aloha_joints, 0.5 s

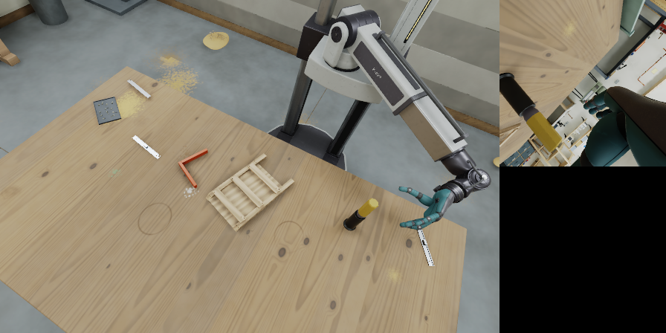R joints -58 78 182 -76 -89 2, 559 398 204, 33 -94 -9, 90 34 -27, 93, tips 15 -10 122, 21 103 119, 4 105 123, -12 106 119, -28 101 98. Torso joints 660. Base. Camera 1122 92 943, -50 -21 -84, -48 87 7
[-1.005, 1.368, 0.182, -1.333, -1.551, 0.038, 1.00, 0.015, -0.010, 0.122, 0.021, 0.103, 0.119, 0.004, 0.105, 0.123, -0.012, 0.106, 0.119, -0.028, 0.101, 0.098, 0.660, 0.000, 0.000, 0.000]

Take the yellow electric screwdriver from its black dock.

[-0.987, 1.236, 0.188, -1.421, -1.520, 0.291, 1.00, 0.015, -0.010, 0.122, 0.021, 0.103, 0.119, 0.004, 0.105, 0.123, -0.013, 0.105, 0.120, -0.028, 0.101, 0.099, 0.660, 0.000, 0.000, 0.000]
